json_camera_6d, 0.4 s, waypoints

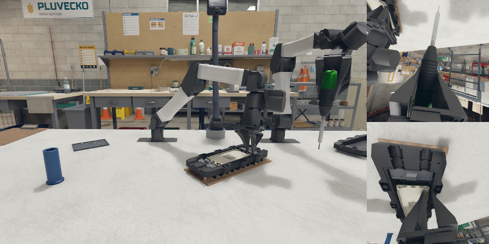R 243 101 718, -16 99 1, 79 13 -60, 17. L 434 -76 600, -58 68 -45, 71 15 -69, 35. Camera 312, 0 -98 -22
{"right": {"position": [0.243, 0.101, 0.718], "rotation": [0.598, 0.086, 0.797, 0.786, 0.132, -0.604], "gripper": 0.017}, "left": {"position": [0.434, -0.076, 0.600], "rotation": [0.400, 0.715, 0.574, 0.711, 0.153, -0.686], "gripper": 0.035}}

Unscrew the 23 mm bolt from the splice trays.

{"right": {"position": [0.243, 0.101, 0.718], "rotation": [0.595, 0.085, 0.799, 0.788, 0.131, -0.601], "gripper": 0.000}, "left": {"position": [0.433, -0.076, 0.600], "rotation": [0.400, 0.714, 0.574, 0.711, 0.154, -0.686], "gripper": 0.025}}
